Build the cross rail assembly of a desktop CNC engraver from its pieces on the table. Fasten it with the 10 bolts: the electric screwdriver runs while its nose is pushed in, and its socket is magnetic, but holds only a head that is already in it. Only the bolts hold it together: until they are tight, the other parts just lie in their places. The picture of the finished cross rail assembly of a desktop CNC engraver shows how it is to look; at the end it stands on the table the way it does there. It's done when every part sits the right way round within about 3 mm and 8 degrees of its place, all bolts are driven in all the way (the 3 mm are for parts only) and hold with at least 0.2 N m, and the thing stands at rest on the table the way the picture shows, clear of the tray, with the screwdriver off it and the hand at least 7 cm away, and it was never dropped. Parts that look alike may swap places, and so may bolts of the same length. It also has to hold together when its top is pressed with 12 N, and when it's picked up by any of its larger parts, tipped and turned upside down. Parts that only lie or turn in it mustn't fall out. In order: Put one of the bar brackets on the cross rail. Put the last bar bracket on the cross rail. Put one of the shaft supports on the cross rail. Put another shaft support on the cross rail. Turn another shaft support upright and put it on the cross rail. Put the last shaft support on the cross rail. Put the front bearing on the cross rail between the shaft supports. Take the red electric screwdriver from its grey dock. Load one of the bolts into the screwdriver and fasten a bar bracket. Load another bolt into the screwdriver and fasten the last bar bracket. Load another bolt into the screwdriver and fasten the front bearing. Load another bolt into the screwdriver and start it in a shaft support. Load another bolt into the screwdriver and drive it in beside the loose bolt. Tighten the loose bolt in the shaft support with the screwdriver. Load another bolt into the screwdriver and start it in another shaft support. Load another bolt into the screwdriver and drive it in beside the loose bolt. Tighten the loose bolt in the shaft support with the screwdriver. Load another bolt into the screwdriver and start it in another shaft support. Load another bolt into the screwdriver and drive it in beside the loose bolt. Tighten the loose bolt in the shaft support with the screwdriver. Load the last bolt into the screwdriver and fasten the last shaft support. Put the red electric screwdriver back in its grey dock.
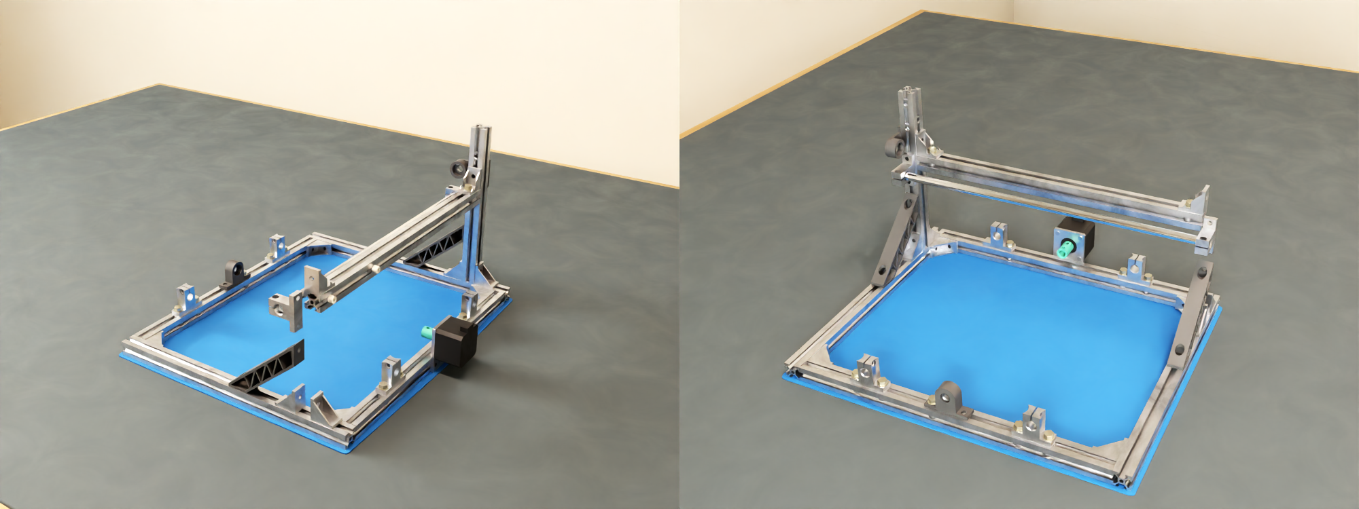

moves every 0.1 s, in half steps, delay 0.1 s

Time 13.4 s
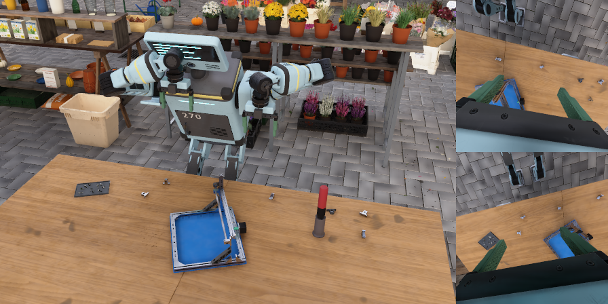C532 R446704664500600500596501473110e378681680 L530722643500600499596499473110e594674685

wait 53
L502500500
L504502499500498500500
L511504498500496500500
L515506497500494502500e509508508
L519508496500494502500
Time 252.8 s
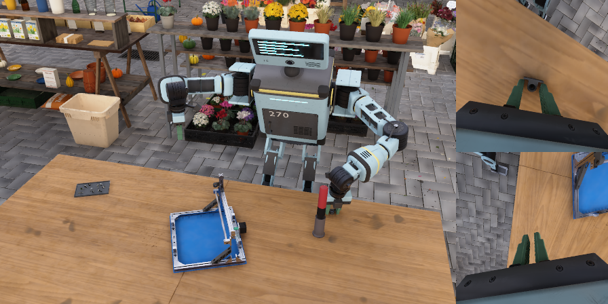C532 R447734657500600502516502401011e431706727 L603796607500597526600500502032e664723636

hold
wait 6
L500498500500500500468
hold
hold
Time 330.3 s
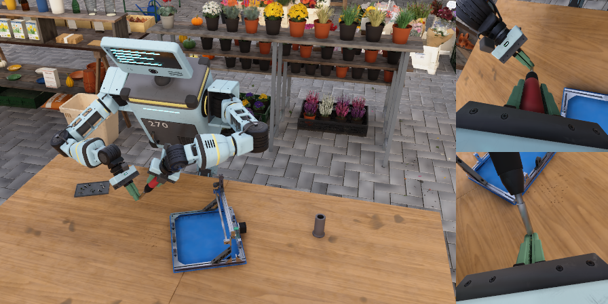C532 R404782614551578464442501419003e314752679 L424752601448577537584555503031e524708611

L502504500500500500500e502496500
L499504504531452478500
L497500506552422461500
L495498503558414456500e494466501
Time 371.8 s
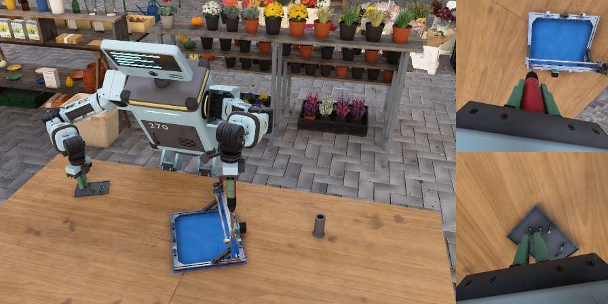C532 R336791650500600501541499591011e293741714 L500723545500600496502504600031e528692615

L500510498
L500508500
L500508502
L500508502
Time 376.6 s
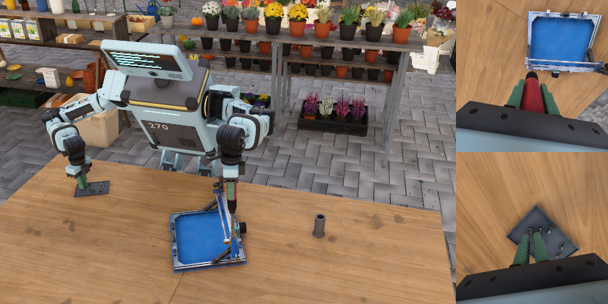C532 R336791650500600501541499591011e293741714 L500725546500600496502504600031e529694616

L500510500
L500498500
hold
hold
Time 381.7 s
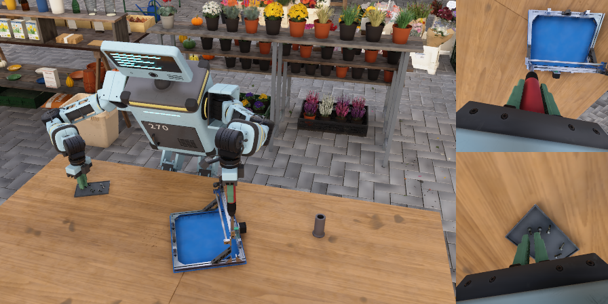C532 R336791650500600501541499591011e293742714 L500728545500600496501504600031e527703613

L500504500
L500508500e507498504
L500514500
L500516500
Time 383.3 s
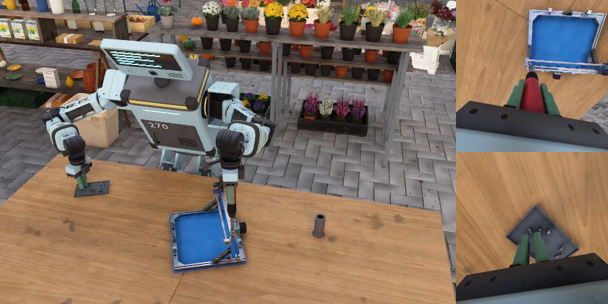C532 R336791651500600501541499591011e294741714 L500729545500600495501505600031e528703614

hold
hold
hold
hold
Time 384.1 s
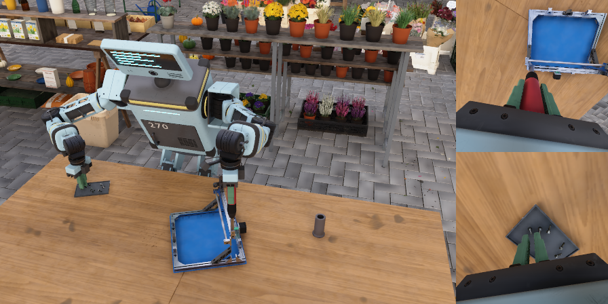C532 R336791651500600501541499591011e294741714 L500730545500600495501505600031e529703614

hold
hold
hold
hold
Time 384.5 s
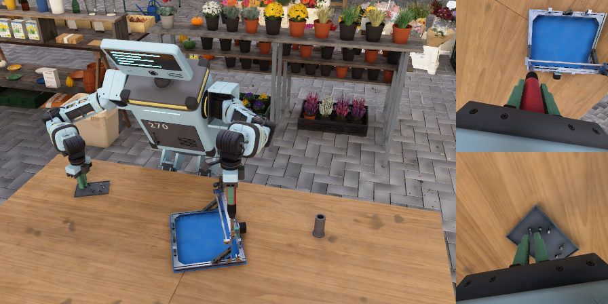C532 R336791650500600501541499591011e294741714 L500730545500600495501505600031e529703614

hold
hold
hold
hold
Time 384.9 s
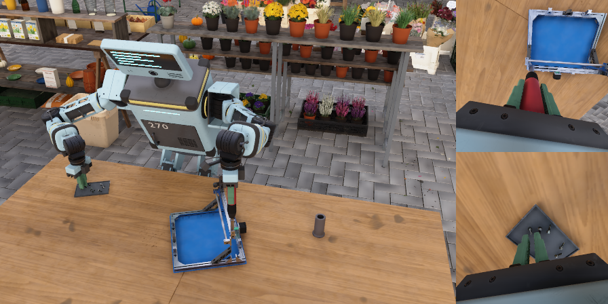C532 R336791650500600501541499591011e294741714 L500730545500600495501505600031e529703614

hold
R498502500500502500500
R496506497500506498500
R496510497500506498500 L500508500
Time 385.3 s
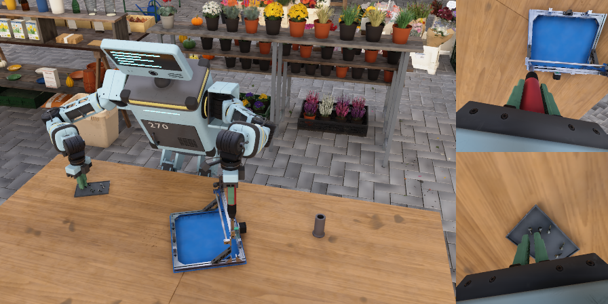C532 R335792650500600501543499590011e294741714 L500730545500600495501505600031e529703614

R500512498
R502512500
R502510500
R500510500
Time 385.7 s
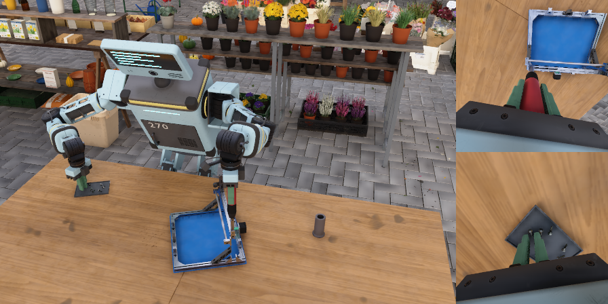C532 R335794650501600501544499590011e294741715 L500730545500600495501505600031e529703614

R500510500
R500510500
R500500500 L500500498500500500500
hold
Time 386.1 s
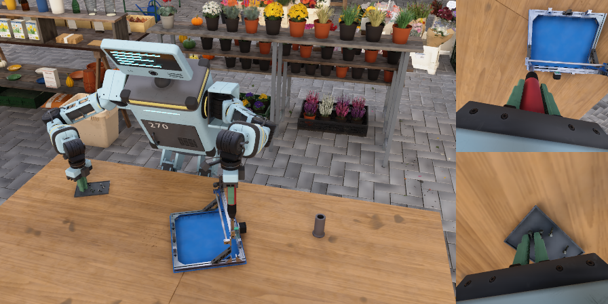C532 R335795650501600501544499590011e294742715 L500729545500600495501505600031e528703614

L500502498
hold
hold
hold
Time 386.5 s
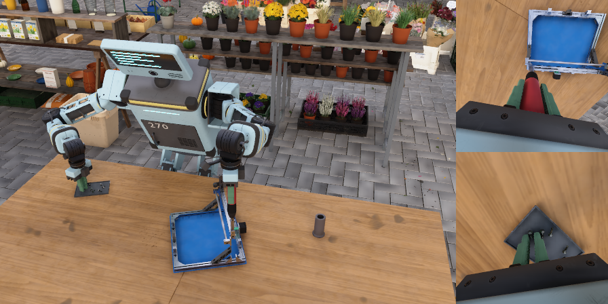C532 R335795650501600501544499590011e294742715 L500729545500600495501505600031e528703613

hold
R500498500
R500492500
R500486498
R500484498
R502486498
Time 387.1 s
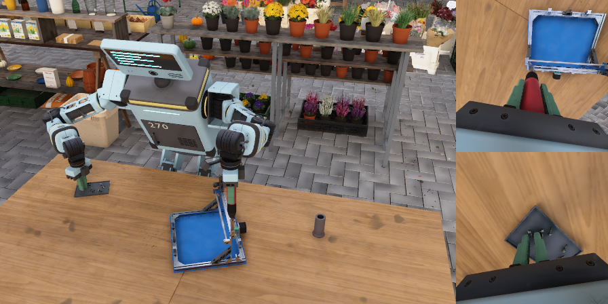C532 R335793650500600501544499590011e294741715 L500729545500600495501505600031e528703613

R500492500
hold
hold
hold
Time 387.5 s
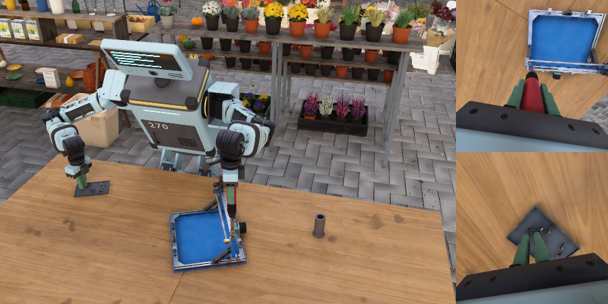C532 R335791650501600501544499590011e293741715 L500729545500600495501505600031e528703613

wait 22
R501504496500502500500
R499508496
R498510498
R498510500
R498510500
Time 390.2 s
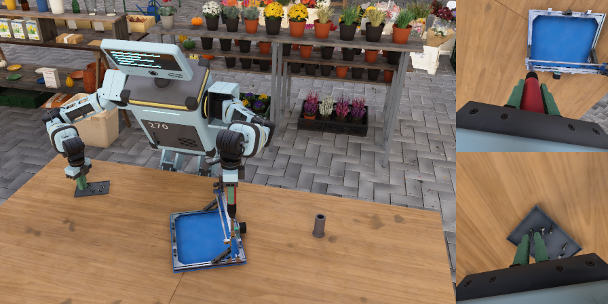C532 R335793650501600501544499590011e294741715 L500729545500600495501505600031e528703613

R500512500
R500510500
R500508500
R500510500
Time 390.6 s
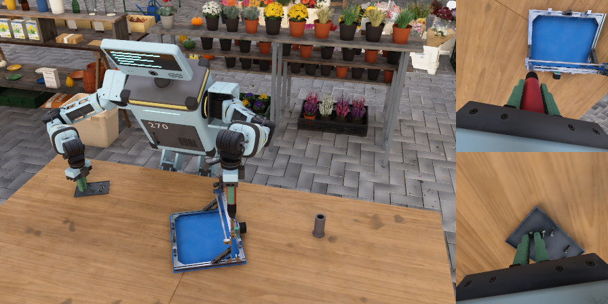C532 R335795650501600501544499590011e294742715 L500729545500600495501505600031e528703613

R500510500
R500500500 L500498500
hold
hold
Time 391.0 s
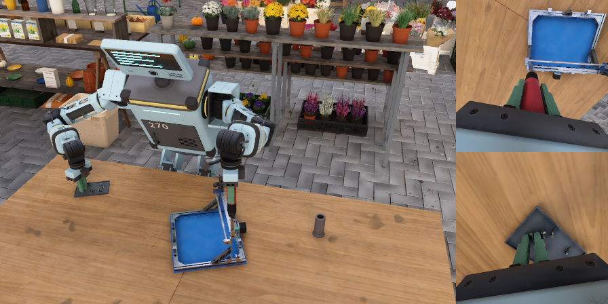C532 R335796650500600501544499590011e294742715 L500729545500600495501505600031e528703613

hold
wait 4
R500500498
R500500498500500500489
R500500498
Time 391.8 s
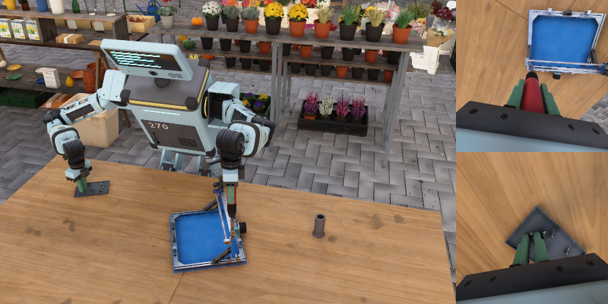C532 R335796650501600501544499590007e294742715 L500729545500600495501505600031e528703613

hold
hold
hold
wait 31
R502494498 L500496500
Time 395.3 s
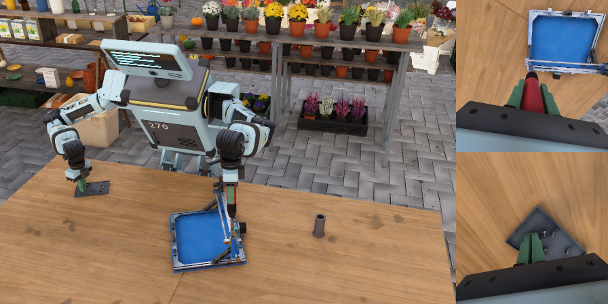C532 R335796650501600501544499590003e294742715 L500729545500600495501505600031e528703613

R507476495500498500500 L500486500e498486502
R518462491498488500500e502496482 L500470500
R538462481493466495500 L500456500e489466502
R556474476492446490500 L492462509502502500500e493464505
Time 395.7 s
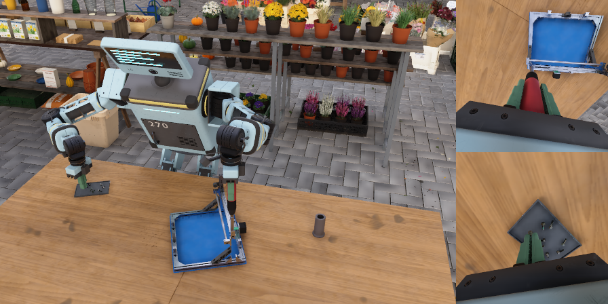C532 R341788647503600498528501596003e295742711 L500723545500600495502505600031e527700613

R557474468488438489500 L464460526503506505500e502462509
R556488472487434491500e510514467 L442488546507510507500e510480510
R552490472483434493500 L423504558509516514500e518488512
R551494477483434493500 L418526565515518519500
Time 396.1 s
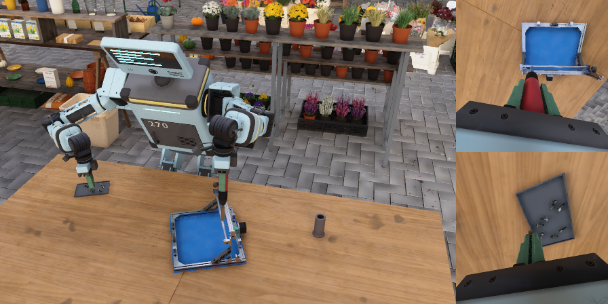C532 R353785641512599492480511597003e297745704 L487721555492600501511500599031e529695615

R548486473481434494500 L414520565514522523500
R547494477480434496500 L416534563517526526500e507528497
R545490476478436496500e506510479 L415534561517526528500
R545492478476436497500 L417536561515526529500e503534496
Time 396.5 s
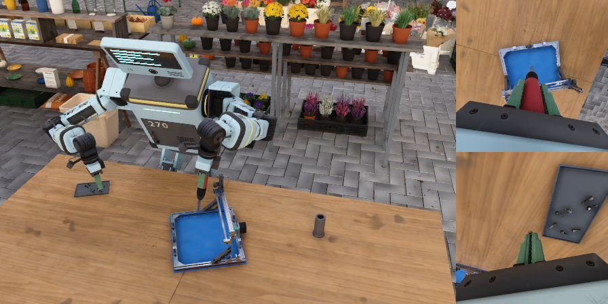C532 R362783636520597486442523578003e299745699 L471727567477596513527493596031e530700615

R545494480476436499500 L417540561513526529500
R543488478471436500500 L417532559510524531500
R545492480471436500500 L418540563510522531500
R545492480471436502500 L418540563510520531500
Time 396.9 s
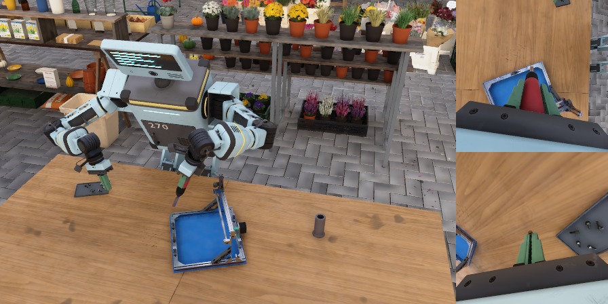C532 R371782632529593479414535536003e301748696 L453736580461588526545494589031e530709614

R545492478469438502500 L418538563509518528500
R543492478467440504500 L421538562506516524500
R543492476466440506500 L424536556504514521500
R545492476466440508500 L433536548503510517500
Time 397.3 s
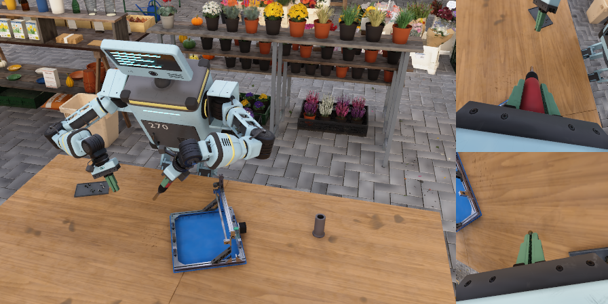C532 R381780627538588473408535486003e304750691 L436744592450579535557499582031e527718612

R550492475464442507500e513502476 L452532535
R552490476462444507500 L469524522501502504500
R554492474460444508500 L486512511
R554496472461448511500
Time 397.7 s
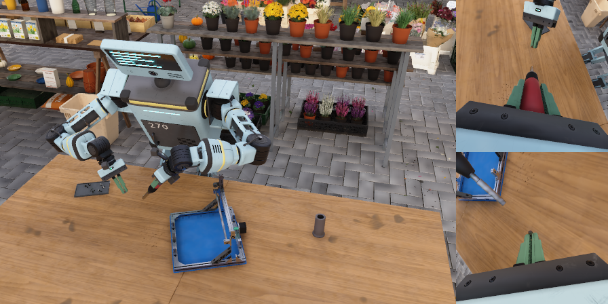C532 R394779620547582467425517436003e307751686 L428750598447576538559501581031e525722612

R557500468464454509500
R555504470470462508500 L500498500
R541514476481478504500
R525518485
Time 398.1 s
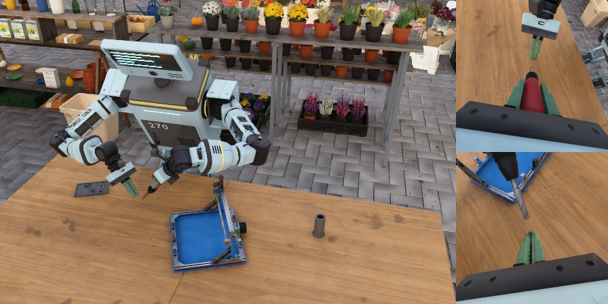C532 R403780615551578464442501419003e314753679 L428750598447576537559501581031e525722612

R511512494
hold
hold
hold
hold
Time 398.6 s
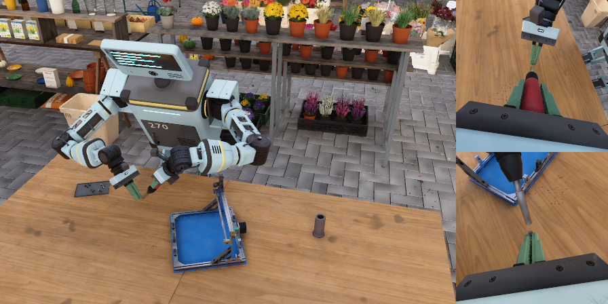C532 R405781614552577463441501419003e315754679 L428750598447576537559501581031e525722612

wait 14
L495494503
L490492508
R500500500 L487494512
L488502510
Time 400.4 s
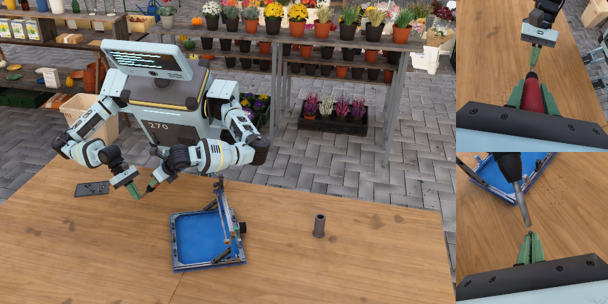C532 R405781614552577463441501419003e315754679 L426749599447576537559501581031e524721611

L493506507
L495506505
R500498500 L497504506495510505500
L495502505486522511500
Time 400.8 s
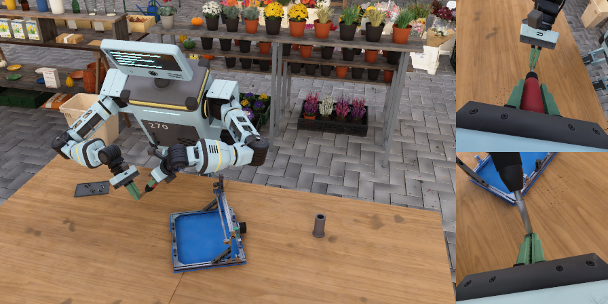C532 R405781614552578464442501419003e315754679 L425751600447576537561503579031e523722611

L495500503483528515500
L496502499482530517500
L498502498480532517500
L502502500480530517500e500504500
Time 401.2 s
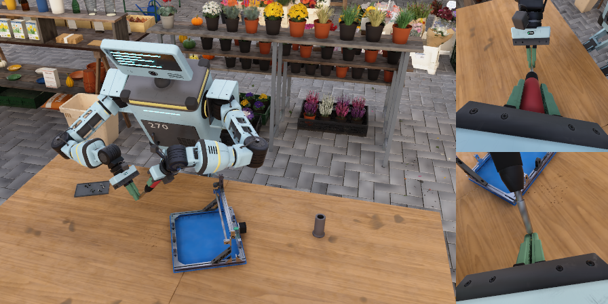C532 R404782614551578464441501419003e315754679 L425751600448576538575520562031e522724611

L504502503480530517500
L503502505481530515500
L501500504481530515500
L499500506481530515500
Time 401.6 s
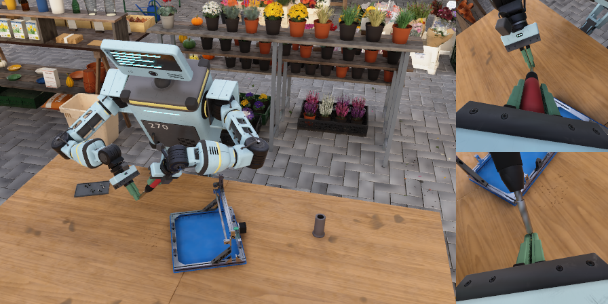C532 R405782614551578464442501419003e315755678 L425751600447576538583538540031e523725611

L497498504481530513500
L495498503481532513500
L494500501481532515500
L496502499482530517500
